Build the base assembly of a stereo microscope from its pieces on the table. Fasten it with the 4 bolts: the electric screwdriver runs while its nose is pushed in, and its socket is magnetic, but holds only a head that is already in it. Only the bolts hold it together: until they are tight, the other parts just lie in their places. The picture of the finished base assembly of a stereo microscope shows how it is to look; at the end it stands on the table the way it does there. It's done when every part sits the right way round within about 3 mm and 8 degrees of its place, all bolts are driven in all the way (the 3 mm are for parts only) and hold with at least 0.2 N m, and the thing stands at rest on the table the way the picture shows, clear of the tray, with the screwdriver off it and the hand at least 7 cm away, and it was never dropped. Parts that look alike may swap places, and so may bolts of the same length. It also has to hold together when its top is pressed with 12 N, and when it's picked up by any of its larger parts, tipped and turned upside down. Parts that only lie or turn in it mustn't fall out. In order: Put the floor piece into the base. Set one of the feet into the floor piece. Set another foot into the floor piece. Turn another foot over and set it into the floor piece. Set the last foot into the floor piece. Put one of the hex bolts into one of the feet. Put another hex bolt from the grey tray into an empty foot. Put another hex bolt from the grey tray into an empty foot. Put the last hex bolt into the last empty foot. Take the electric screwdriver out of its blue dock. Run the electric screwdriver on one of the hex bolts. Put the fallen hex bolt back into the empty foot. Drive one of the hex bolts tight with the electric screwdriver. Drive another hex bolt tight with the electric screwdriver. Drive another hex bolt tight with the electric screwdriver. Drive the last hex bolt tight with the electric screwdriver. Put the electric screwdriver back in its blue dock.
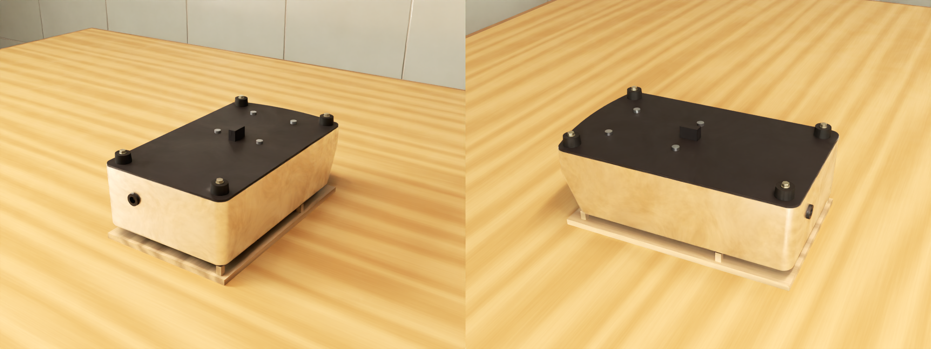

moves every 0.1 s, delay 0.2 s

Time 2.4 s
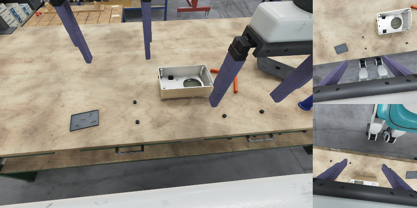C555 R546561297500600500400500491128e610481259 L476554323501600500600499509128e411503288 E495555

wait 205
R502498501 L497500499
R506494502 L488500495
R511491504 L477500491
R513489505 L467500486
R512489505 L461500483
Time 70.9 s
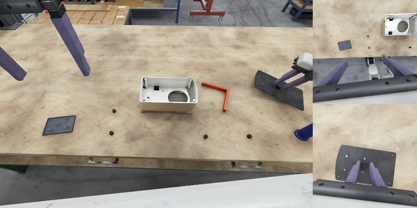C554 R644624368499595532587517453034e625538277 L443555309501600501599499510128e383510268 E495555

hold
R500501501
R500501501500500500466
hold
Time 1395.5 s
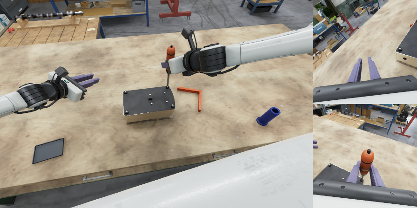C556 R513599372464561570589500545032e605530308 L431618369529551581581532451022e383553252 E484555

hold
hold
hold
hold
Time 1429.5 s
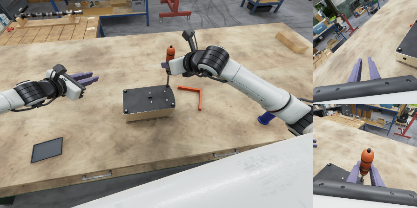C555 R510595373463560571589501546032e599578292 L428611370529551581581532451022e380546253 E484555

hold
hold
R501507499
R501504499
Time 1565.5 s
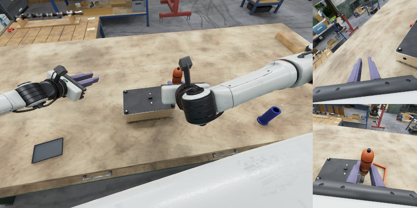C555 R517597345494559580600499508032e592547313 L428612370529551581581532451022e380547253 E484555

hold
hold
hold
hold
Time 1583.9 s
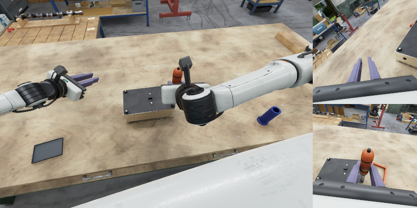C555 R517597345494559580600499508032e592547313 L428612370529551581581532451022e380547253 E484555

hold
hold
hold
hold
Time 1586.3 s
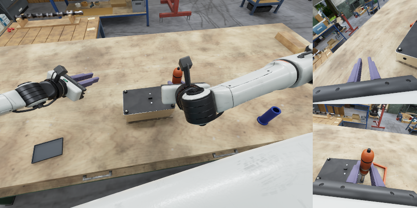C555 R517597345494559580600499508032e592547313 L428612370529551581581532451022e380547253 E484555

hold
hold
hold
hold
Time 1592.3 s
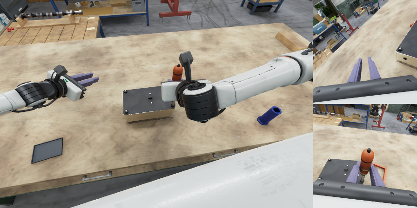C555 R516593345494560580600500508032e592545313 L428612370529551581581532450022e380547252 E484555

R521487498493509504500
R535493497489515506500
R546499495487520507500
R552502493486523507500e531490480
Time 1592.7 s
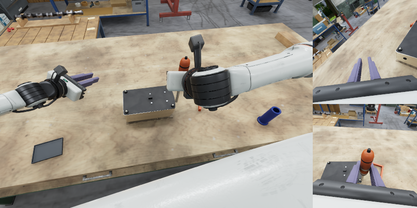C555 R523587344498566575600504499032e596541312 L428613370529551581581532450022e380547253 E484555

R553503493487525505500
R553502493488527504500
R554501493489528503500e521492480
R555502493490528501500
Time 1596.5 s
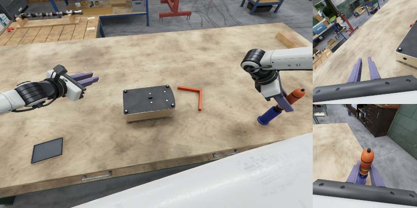C555 R632614330575560472465500406032e616531297 L428612370529551581581532450022e380547253 E484555

R500503500
R500503500
R500503500
R500503500
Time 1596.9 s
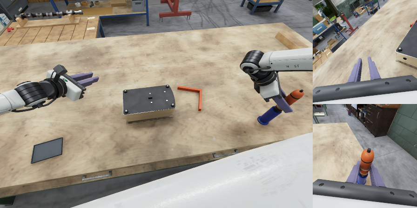C555 R632615330575560472465500406032e615532298 L428612370529551581581532450022e380547253 E484555

R499502500
R499502500
R499502499
R499503499
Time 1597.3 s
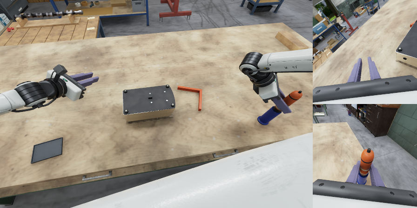C555 R632616331575560472465501406032e615532298 L428612370529551581581532450022e380547253 E484555

R500500500500500500500
hold
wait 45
R500500499500500501530
hold
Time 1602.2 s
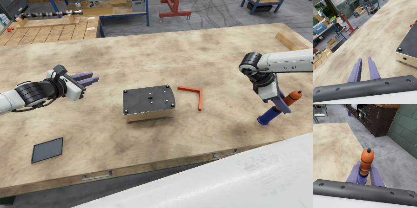C555 R632616331576559472465501406032e614532299 L428612370529551581581532450022e380547253 E484555

hold
hold
R500500500
hold
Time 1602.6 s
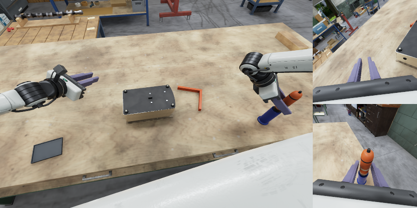C555 R632616330575560473465500406055e615532298 L428612370529551581581532450022e380547253 E484555

R498499501
R492493503
R486486505
R479480508
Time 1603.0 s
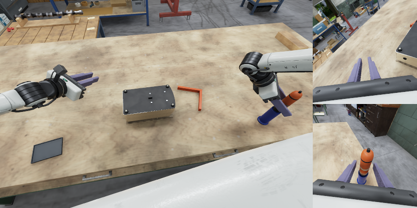C555 R631616331575560472465500406062e615532298 L428612370529551581581532450022e380547253 E484555

R476478509
R477479508
R482482506
R488488504
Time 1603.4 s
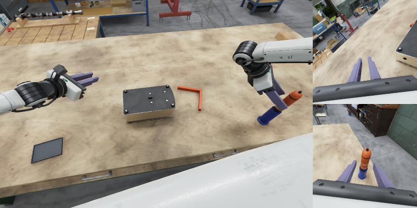C555 R622607334575560473465500406062e612530301 L428612370529551581581532451022e380547253 E484555

R492493503
R496496502
R499498501
hold
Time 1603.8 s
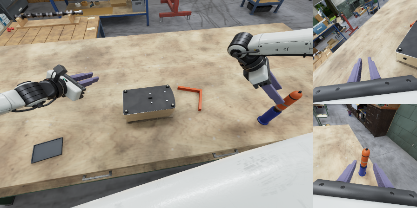C555 R617602336575560473465500406062e610528303 L428612370529551581581532451022e380547253 E484555

R500500500
hold
hold
R500500500
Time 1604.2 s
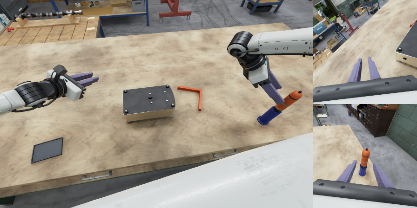C555 R617602336575560472465500406062e609528303 L428612370529551581581532450022e380547253 E484555

hold
hold
hold
hold
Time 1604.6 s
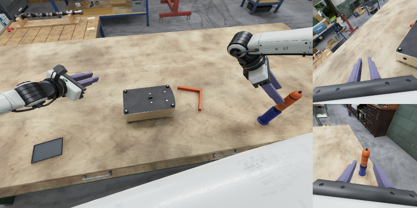C555 R617602336575560472465500406062e609528303 L428612370529551581581532450022e380547253 E484555

done
